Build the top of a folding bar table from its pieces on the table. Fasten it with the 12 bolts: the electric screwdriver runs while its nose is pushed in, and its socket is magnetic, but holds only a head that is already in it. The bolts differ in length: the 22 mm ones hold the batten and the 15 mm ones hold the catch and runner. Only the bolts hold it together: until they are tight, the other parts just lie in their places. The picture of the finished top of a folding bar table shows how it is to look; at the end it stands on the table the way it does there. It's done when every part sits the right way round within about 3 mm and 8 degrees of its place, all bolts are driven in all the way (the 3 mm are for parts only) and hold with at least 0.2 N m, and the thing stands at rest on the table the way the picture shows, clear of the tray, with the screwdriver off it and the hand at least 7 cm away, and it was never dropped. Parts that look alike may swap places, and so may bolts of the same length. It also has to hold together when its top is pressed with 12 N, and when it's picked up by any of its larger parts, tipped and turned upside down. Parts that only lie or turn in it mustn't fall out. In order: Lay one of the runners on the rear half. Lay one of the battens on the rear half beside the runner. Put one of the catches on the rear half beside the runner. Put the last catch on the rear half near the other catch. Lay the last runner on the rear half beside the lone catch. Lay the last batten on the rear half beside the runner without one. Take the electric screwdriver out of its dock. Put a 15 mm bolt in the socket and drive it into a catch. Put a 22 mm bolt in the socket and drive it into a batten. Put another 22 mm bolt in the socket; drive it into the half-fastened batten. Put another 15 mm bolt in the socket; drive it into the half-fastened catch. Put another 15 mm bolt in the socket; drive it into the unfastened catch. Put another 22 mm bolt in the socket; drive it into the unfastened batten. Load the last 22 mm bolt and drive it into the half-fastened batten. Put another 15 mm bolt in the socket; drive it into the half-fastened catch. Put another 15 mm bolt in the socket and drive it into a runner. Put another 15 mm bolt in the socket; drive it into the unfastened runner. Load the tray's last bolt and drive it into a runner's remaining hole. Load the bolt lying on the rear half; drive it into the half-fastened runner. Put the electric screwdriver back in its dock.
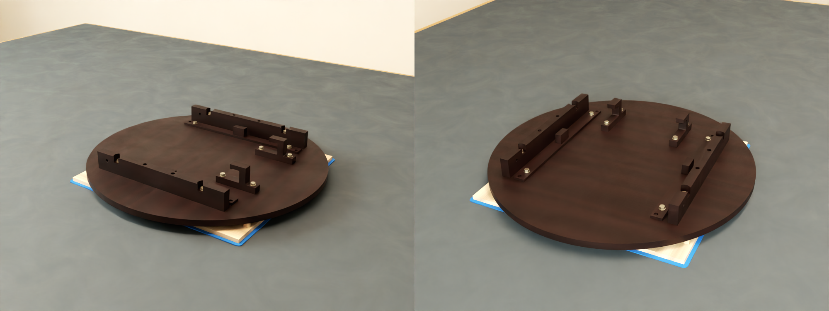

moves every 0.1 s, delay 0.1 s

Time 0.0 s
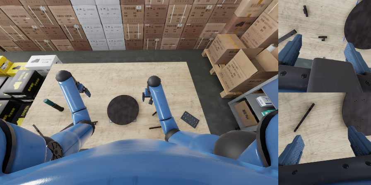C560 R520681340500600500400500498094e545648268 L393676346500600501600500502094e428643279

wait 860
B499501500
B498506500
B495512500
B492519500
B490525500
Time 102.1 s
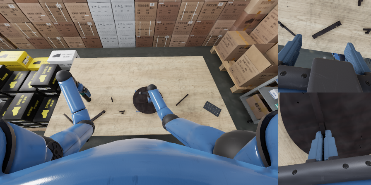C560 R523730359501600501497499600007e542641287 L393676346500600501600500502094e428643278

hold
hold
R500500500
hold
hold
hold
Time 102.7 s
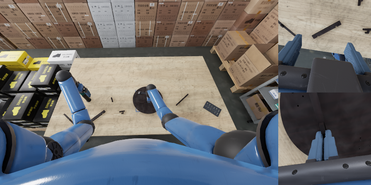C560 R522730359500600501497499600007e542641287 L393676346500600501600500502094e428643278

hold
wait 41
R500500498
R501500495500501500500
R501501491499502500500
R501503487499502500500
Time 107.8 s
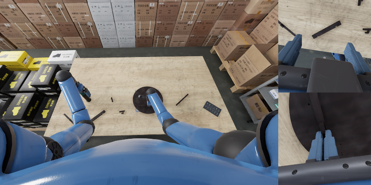C560 R523735352500600500501500600007e543644281 L393676346500600501600500502094e428643279

R500508500
R500504500
hold
R501500499
hold
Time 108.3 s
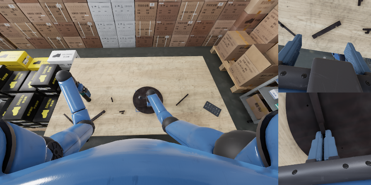C560 R523738351500600500501500600007e542643283 L393676346500600501600500502094e428643278

R500500500
hold
hold
hold
hold
hold
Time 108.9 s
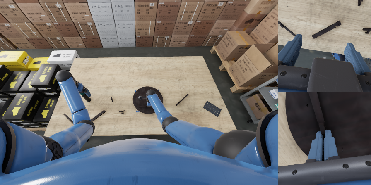C560 R523738351500600500501500600007e542643283 L393676346500600501600500502094e428643279

hold
R500501500
R500503500
R500503500
R500502500
R500502500
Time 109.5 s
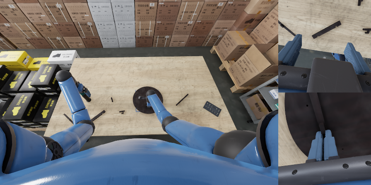C560 R523739351500600500501500600007e542642283 L393676346500600501600500502094e428643278

R501503500
R501503500
R501504500
R500505500
hold
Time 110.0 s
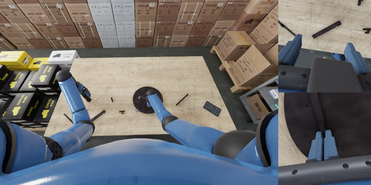C560 R523740352500600500501500600007e542642285 L393676346500600501600500502094e428643279

hold
R501505499
hold
hold
hold
hold
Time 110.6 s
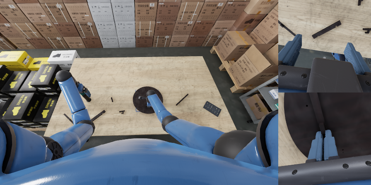C560 R523740352500600500501500600007e542642285 L393676346500600501600500502094e428643279

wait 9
R500504500
R500503500
R500502500
R500501500
R500500500
R500500500500500500514
R500500500500500500510
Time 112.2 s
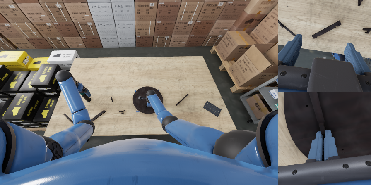C560 R523740351500600500501500600007e542642284 L393676346500600501600500502094e428643279

hold
hold
R500498500
R500495500
R500491499
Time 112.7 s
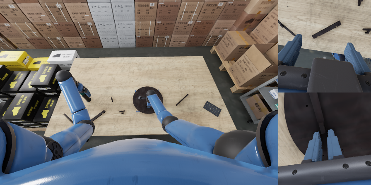C560 R523739351500600500501500600017e542642284 L393676346500600501600500502094e428643279

R500484499
R500479499500500500540
R501476500500500500540
R501477499500500500540
R500482500500500500540
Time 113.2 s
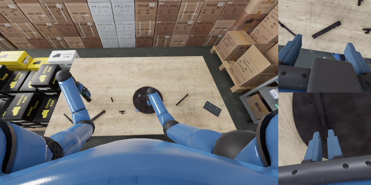C560 R523728351500600500501500600017e544645277 L393676346500600501600500502094e428643279

R500490500500500500540
R500496500500500500540
R500500500500500500535
R500500500
hold
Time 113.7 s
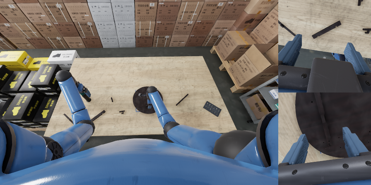C560 R523725351500600501501499600080e544645276 L393676346500600501600500502094e428643278

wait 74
R500500500500500500460
R500500500500500500460
R500500500500500500460
hold
R500499500500500500460
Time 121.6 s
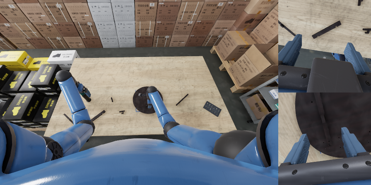C560 R523725351500600500501500600062e544645276 L393676346500600501600500502094e428643279

R500499500500500500463
hold
hold
hold
hold
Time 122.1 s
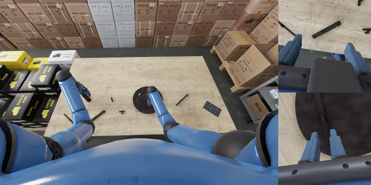C560 R523725351500600500501500600018e544645276 L393676346500600501600500502094e428643279

hold
R500502500
R499505500500499500500
R499509500499498500500
R498514500499498500500
R498518500500498500500
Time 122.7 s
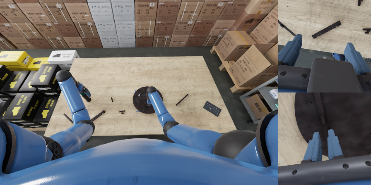C560 R523728352500600500499500600018e543644279 L393676346500600501600500502094e428643279

R499520500500497500500
R500518501
R500515501
R500510500
R500507499
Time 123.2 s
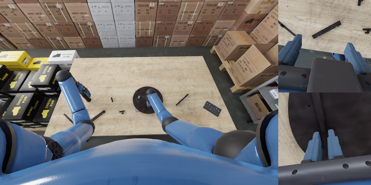C560 R522737352500600499496501600018e542642283 L393676346500600501600500502094e428643278

R500504500
hold
R500500500
R500500500500500500482
hold
hold
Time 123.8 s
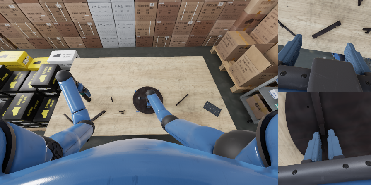C560 R522739352500600499496501600018e542642285 L393676346500600501600500502094e428643279

hold
R500500499
hold
hold
hold
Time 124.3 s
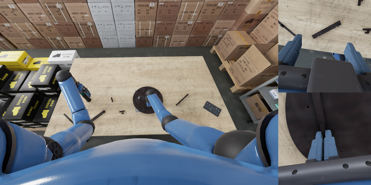C560 R522739352500600499496501600007e542642285 L393676346500600501600500502094e428643279

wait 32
R500499500
R500497500
R501496500
R501497499500501500500
R500498499
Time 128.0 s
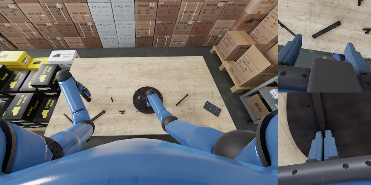C560 R522738352500600499496501600007e542642284 L393676346500600501600500502094e428643278

hold
hold
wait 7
R500501500
R500502500
R501502500
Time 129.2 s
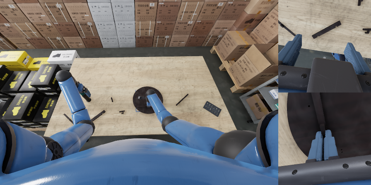C560 R522738351500600499497501600007e542642284 L393676346500600501600500502094e428643279

R501503500
R500503500
R500503500
R500504499
R500505499
